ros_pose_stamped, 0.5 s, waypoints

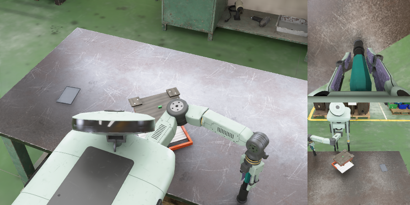R 489 -420 142, -3 -1 -100, -58 -81 2, 44. Base. Camera -468 -399 1448, 67 29 -69, 39 -92 -1
pose: {position: {x: 0.4889, y: -0.4203, z: 0.1416}, orientation: {x: 0.952, y: -0.307, z: -0.014, w: 0.009}}
gripper: {position: 0.0439}
base: {forward: 0.0000, left: 0.0000, turn_left: 0.000}

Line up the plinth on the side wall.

pose: {position: {x: 0.4893, y: -0.4201, z: 0.2548}, orientation: {x: 0.952, y: -0.307, z: -0.013, w: 0.008}}
